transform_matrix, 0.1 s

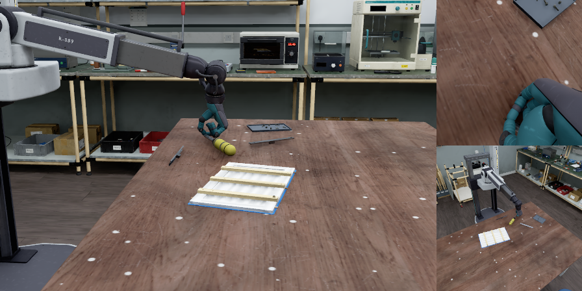R 648 97 772, -60 -11 -79, 69 42 -59, 0, tips 18 43 103, 20 54 103, 7 32 70, -8 29 64, -17 31 57. Base. Camera 841 -1466 1165, -9 96 -26, 100 9 0
matrix: -0.401 0.693 -0.599 0.648 0.900 0.421 -0.115 0.097 0.173 -0.585 -0.792 0.772; gripper: 0.000; thumb: 0.018 0.043 0.103; index: 0.020 0.054 0.103; middle: 0.007 0.032 0.070; ring: -0.008 0.029 0.064; little: -0.017 0.031 0.057
base: 0.000 0.000 0.000

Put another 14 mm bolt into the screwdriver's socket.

matrix: -0.416 0.740 -0.529 0.649 0.892 0.445 -0.079 0.098 0.176 -0.505 -0.845 0.771; thumb: 0.018 0.049 0.099; index: 0.021 0.050 0.100; middle: 0.007 0.032 0.071; ring: -0.008 0.029 0.063; little: -0.016 0.031 0.058
